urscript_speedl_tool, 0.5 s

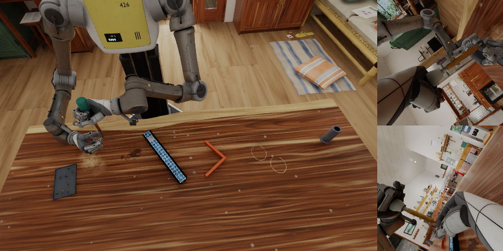R -385 710 432, 93 -25 29, 30 2 -95, 0, tips 19 46 122, 20 56 124, 7 48 71, -11 45 63. L -417 560 383, -64 1 -77, 77 -3 -64, 0, tips 22 -63 116, 21 -39 74, 6 -39 74, -10 -35 68. Base. Camera 869, -2 83 56, 100 2 0

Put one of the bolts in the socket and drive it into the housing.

speedl(in_tool([-0.011, 0.000, -0.005, 0.00, 0.00, 0.00]), a=5) # right
rq_move(255) # right
set_thumb([0.003, -0.001, 0.001]) # right
set_index([0.000, 0.000, 0.000]) # right
set_middle([0.000, 0.000, 0.002]) # right
set_ring([0.000, 0.000, 0.000]) # right
speedl(in_tool([0.000, 0.000, 0.000, 0.00, 0.00, 0.00]), a=5) # left
rq_move(255) # left
set_thumb([0.000, 0.000, 0.000]) # left
set_index([0.000, 0.000, 0.000]) # left
set_middle([0.000, 0.000, 0.000]) # left
set_ring([0.000, 0.000, 0.000]) # left
set_base([0.000, 0.000, 0.000])
